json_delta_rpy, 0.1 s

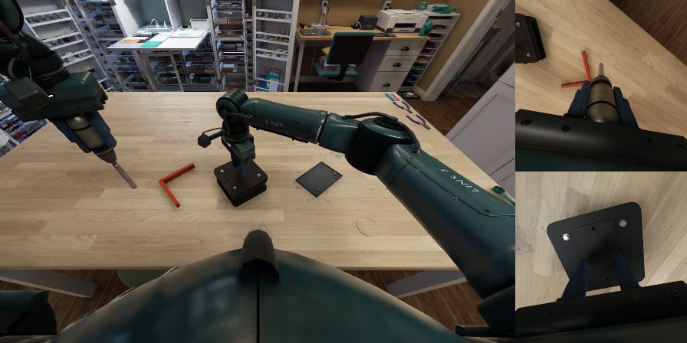R 496 57 853, 0 0 -100, 82 57 0, 38. L 392 319 1038, 0 -1 -100, -34 94 0, 33. Base. Head 0 48. Camera 108 0 1270, 67 0 -74, 0 -100 0

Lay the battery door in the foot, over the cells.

{"right": {"position": {"x": -0.4, "y": -0.5, "z": 3.0}}, "left": {"grip": 0.00}}
